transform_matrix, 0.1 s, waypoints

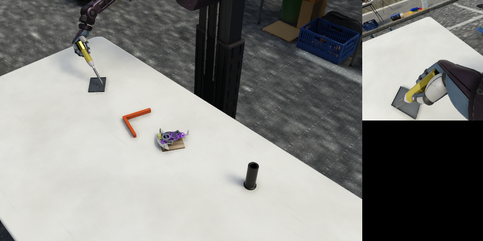R 520 -262 135, 7 76 -65, 82 -42 -40, 21, tips 12 12 104, 20 45 105, 5 47 105, -8 36 47, -18 35 42. Base. Camera 1091 1340 1164, -44 -61 -66, -81 58 1
matrix: 0.573 0.816 0.075 0.520 0.501 -0.421 0.756 -0.262 0.649 -0.396 -0.650 0.135; gripper: 0.021; thumb: 0.012 0.012 0.104; index: 0.020 0.045 0.105; middle: 0.005 0.047 0.105; ring: -0.008 0.036 0.047; little: -0.018 0.035 0.042
base: 0.000 0.000 0.000

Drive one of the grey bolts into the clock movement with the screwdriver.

matrix: 0.537 0.842 0.056 0.525 0.545 -0.397 0.738 -0.259 0.644 -0.365 -0.672 0.140; gripper: 0.007; thumb: 0.013 0.025 0.102; index: 0.018 0.039 0.103; middle: 0.005 0.038 0.101; little: -0.018 0.034 0.043
